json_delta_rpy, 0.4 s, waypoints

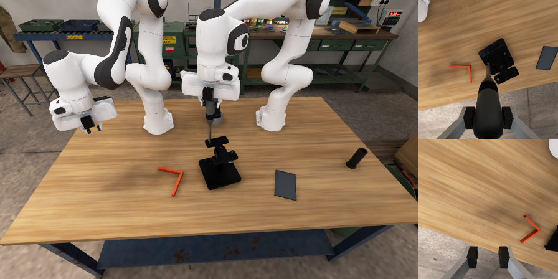R 399 -521 280, 0 -1 -100, -42 91 -1, 28. L 401 -62 387, 0 0 -100, 26 97 0, 36. Camera 991 -105 770, -72 5 -69, 6 100 1

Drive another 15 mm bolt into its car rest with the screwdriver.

{"right": {"position": {"x": 0.0, "y": 0.2, "z": 0.1}, "rotation": {"roll": 0.0, "pitch": -0.1, "yaw": 0.0}}, "left": {"position": {"x": 2.4, "y": -1.6, "z": 5.2}, "rotation": {"roll": 0.0, "pitch": 0.0, "yaw": -6.6}, "grip": 0.00}}
